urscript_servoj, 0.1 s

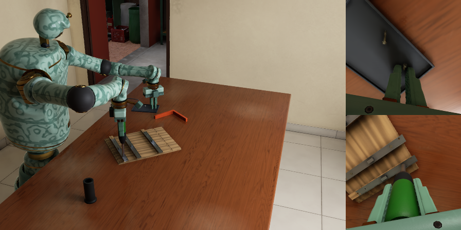R joints 116 50 -112 124 119 -91 99, 420 -205 149, 1 0 -100, 0 -100 0, 34. L joints 63 37 -52 71 95 -112 -12, 583 315 15, 0 0 -100, 95 30 0, 9. Torso joints 258. Base. Camera 504 -1623 937, 9 89 -45, 100 -10 1
servoj([2.0301, 0.8732, -1.9489, 2.1715, 2.0749, -1.5870, 1.7325]) # right
rq_move(177) # right
servoj([1.1069, 0.6400, -0.9052, 1.2442, 1.6544, -1.9630, -0.2061]) # left
rq_move(235) # left
set_torso([0.258])
set_base([0.000, 0.000, 0.0000])

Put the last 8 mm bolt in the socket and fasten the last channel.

servoj([2.0232, 0.8729, -1.9510, 2.1716, 2.0628, -1.5822, 1.7334]) # right
rq_move(255) # right
servoj([1.1064, 0.6384, -0.9057, 1.2402, 1.6526, -1.9615, -0.2091]) # left
rq_move(233) # left
set_base([0.000, 0.000, -0.0005])
